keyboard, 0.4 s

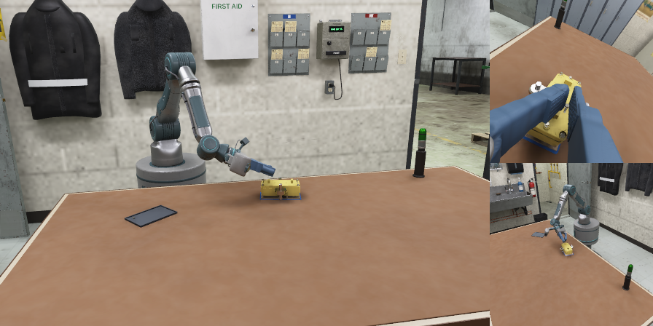R 88 448 1407, 92 39 4, 9 -13 -99, 6. Base. Camera 550, -1 28 96, 100 2 0

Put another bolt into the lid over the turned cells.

> d20 r1 w9 k1 q1 j1 x6
